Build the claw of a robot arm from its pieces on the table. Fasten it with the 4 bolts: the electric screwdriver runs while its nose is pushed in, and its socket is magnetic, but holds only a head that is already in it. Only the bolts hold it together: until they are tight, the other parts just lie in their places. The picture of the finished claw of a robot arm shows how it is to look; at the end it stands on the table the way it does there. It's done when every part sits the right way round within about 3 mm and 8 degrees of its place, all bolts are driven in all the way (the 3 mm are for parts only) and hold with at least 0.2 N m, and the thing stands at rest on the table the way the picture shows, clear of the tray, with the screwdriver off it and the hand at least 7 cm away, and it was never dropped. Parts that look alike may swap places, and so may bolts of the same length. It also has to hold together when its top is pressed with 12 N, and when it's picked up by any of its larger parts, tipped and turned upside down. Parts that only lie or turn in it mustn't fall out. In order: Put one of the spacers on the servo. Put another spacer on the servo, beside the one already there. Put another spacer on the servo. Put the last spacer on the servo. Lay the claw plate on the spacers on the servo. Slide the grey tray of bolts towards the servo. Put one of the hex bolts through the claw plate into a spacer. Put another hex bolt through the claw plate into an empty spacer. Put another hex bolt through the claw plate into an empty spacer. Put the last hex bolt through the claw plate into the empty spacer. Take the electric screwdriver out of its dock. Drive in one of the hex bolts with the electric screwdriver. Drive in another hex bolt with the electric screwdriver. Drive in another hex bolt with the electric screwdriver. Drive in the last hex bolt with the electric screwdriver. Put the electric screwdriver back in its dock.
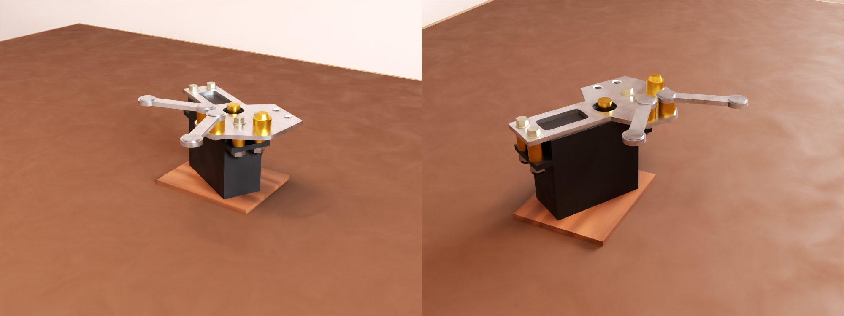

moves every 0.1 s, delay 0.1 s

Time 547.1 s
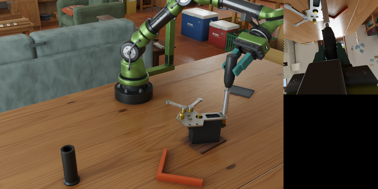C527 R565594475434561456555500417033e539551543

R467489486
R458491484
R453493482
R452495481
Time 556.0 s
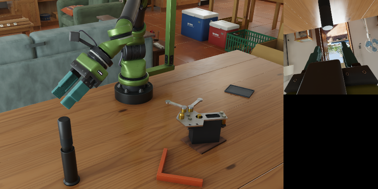C527 R447596427433561457555500416056e499540526

done
